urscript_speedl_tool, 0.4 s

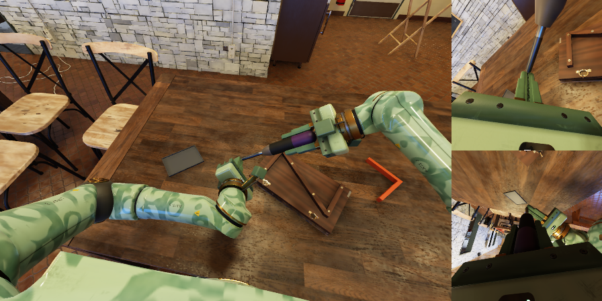R 165 379 310, -76 64 12, 14 34 -93, 33. L 38 478 320, 15 40 90, 54 73 -41, 2. Base. Camera 1396, 0 79 61, 100 0 0

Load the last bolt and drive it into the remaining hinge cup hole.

speedl(in_tool([0.000, 0.000, 0.000, 0.00, 0.00, 0.00]), a=5) # right
rq_move(202) # right
speedl(in_tool([0.001, 0.004, 0.001, 0.24, -0.01, -0.06]), a=5) # left
rq_move(255) # left
set_base([0.000, 0.000, 0.000])
